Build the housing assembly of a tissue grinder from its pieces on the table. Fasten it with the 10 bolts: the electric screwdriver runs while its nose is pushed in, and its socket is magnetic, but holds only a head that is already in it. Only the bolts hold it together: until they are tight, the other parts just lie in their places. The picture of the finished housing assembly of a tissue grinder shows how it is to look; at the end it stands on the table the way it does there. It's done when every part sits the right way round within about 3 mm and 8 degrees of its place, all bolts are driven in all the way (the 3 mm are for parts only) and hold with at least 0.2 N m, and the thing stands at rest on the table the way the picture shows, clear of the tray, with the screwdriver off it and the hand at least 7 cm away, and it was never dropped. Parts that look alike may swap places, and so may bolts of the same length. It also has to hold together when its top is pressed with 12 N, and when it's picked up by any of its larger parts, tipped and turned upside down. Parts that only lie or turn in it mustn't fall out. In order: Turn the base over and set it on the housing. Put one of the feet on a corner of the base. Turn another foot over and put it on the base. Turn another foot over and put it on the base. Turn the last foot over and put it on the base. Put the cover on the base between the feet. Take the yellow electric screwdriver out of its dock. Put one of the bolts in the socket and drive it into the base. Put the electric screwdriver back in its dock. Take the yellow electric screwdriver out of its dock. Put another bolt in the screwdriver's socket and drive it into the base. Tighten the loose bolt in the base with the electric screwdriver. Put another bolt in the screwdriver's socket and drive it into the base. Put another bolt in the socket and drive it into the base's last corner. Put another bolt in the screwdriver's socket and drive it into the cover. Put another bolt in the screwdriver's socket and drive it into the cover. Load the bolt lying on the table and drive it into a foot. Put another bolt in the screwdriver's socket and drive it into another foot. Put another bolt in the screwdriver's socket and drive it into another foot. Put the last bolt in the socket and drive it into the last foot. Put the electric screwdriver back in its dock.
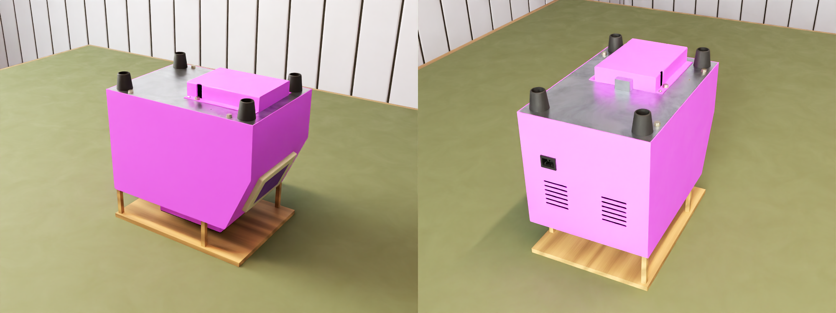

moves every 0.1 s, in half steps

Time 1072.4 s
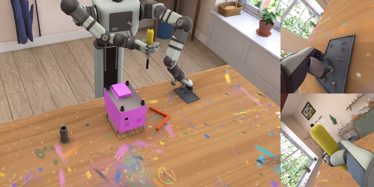C539 R536698586596497527527501404000t511544598i518541604m503537603r491537599e426668613 L593810632506600500400506505000t515466589i516454590m506462554r491464548e574704655

R557476522498496500500
R555476522498496500500 Lm500501501
R557476522500494502500i498480489 L500500502
R554476520500494502500
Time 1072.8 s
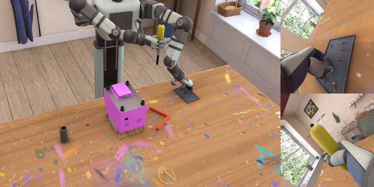C539 R548694590595497531532500405000t511544598i518541604m503537603r491537599e435666615 L593810632505600500400505505000t515466589i516454590m506463556r491465549e574704655

R550478519500494502500
R542482518
R530484515498498500500
R517490510498498500500 L498498502
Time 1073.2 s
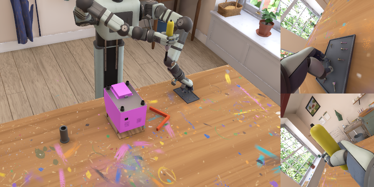C539 R558690594594497535535500406000t511544598i518541604m503537603r491537599e443665617 L593810632505600500400505505000t515466589i516454590m506463556r491465549e575704655

R507492505
R500496502 L498498502
Lt500497499i500503499
L498496502i500504498m500499499r500500499
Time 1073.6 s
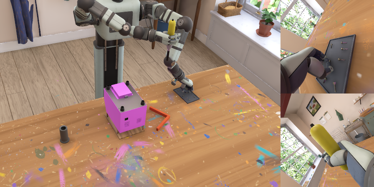C539 R559690594594497535535500406000t511544598i518541604m503537603r491537599e444665617 L593810632505600500400505505000t515466589i516454590m506463556r491465549e575704655

L498492502t500496498i501504498m500499498r500499498
L498490502i501505498
L498486502m500500498
L498480502
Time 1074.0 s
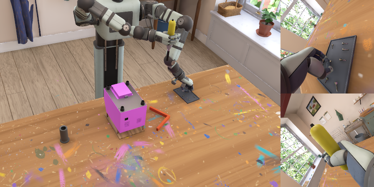C539 R560690594594497535535500406000t511544598i518541604m503537603r491537599e444665617 L593808632505600500400505505000t515466589i516455591m506462554r491464547e575702656

L498474502t501495498
L498470502
L498478500
Lr500500499
